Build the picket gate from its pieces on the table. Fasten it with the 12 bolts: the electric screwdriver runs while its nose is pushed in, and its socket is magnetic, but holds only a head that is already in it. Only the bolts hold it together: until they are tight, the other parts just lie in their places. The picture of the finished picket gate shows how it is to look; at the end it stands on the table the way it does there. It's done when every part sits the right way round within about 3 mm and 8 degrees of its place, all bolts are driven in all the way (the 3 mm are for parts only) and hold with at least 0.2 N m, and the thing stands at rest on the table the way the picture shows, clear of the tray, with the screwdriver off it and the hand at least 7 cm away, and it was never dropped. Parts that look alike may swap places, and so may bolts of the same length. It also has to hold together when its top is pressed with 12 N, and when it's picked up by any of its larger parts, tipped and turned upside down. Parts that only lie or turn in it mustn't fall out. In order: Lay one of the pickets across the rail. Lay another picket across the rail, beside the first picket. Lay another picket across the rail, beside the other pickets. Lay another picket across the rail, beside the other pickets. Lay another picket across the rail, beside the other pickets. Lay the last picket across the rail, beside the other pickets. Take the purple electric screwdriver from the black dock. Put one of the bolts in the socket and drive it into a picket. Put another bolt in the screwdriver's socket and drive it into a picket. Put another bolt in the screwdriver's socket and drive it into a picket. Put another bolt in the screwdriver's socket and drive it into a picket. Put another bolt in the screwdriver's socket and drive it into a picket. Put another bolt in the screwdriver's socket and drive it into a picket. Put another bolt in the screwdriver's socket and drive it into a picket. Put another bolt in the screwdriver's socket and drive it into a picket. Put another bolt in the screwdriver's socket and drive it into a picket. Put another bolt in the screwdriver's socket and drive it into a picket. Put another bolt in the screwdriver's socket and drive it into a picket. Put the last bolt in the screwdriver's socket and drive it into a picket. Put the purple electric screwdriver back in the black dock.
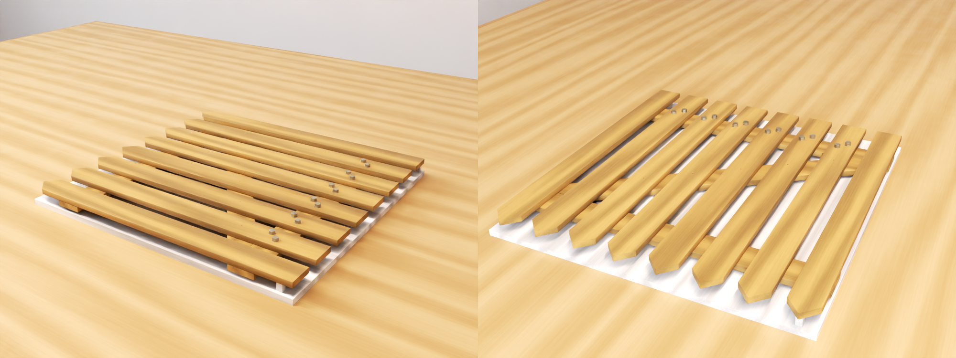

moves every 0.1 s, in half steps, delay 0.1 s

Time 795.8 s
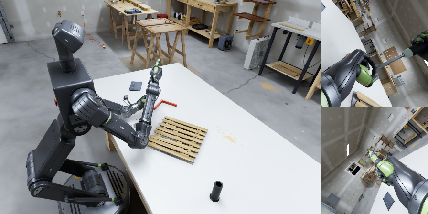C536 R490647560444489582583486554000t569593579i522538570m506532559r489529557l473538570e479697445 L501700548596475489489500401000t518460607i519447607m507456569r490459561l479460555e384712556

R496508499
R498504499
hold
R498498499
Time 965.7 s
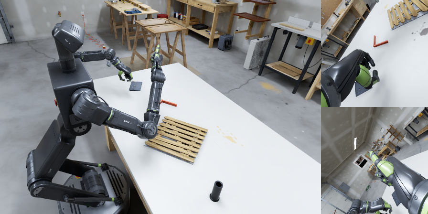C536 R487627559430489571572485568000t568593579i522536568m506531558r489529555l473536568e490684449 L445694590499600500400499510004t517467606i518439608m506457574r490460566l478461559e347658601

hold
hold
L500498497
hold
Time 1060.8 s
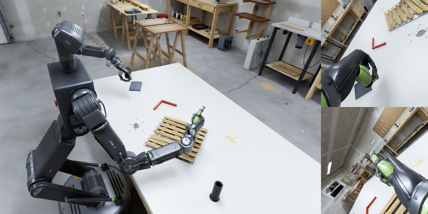C536 R553680488475489596596484523000t568594579i522536567m506532558r489529555l473536568e471701411 L445694588499600500401499512000t518460606i519448608m507456569r490459561l478460556e347640603

hold
hold
R497498497
hold
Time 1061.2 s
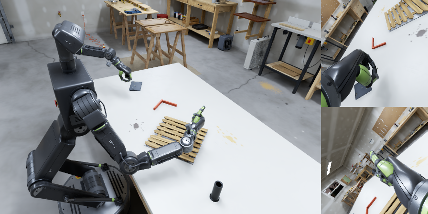C536 R553680488475489596596485523000t568594579i522536567m506532558r489529555l473536568e472701411 L446694588499600500401499512000t518460606i519448608m507456569r490459561l478460556e347640603

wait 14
R498502499
R498504499
R498508499
hold
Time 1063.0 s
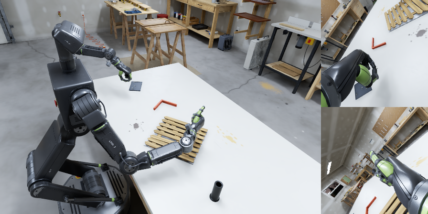C536 R553680488475489596596484523000t568594579i522536567m506532558r489529555l473536568e471701412 L445694588499600500401499512000t518460606i519448608m507456569r490459561l478460556e347640603

R500506500
R500508500
hold
hold
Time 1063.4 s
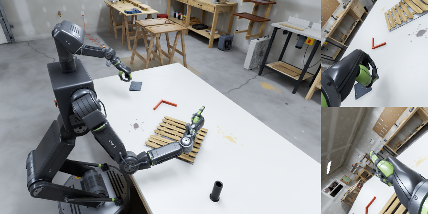C536 R553681488475490596596484523000t568594579i522536567m506532558r489529555l473536568e471701412 L445694588499600500401499512000t518460606i519448608m507456569r490459561l478460556e347640603

hold
hold
Re491514526
hold
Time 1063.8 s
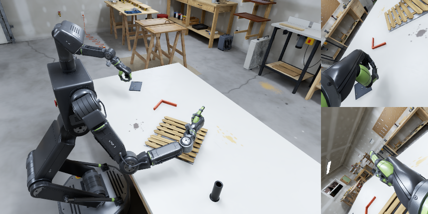C536 R553681488475490596596484523000t568594579i522536567m506532558r489529555l473536568e471702413 L445694588499600500401499512000t518460606i519448608m507456569r490459561l478460556e347640603

R498508499
R500508497
R500508497
R500508497
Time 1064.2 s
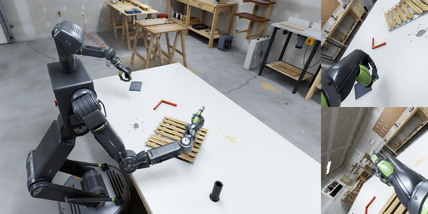C536 R553681488475490596596484523000t568594579i522536567m506532558r489529555l473536568e471703415 L445694588499600500401499512000t518460606i519448608m507456569r490459561l478460556e347640603

hold
R500510500
hold
R500508497
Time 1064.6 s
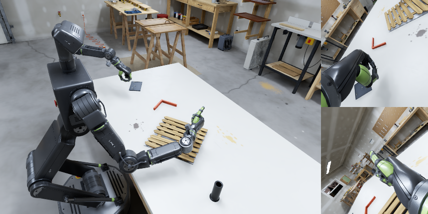C536 R553681489475490596596484523000t568594579i522536567m506532558r489529555l473536568e471703415 L445694588499600500401500512000t518460606i519448608m507456569r490459561l478460556e347640603

R500508497
R500510497
hold
hold
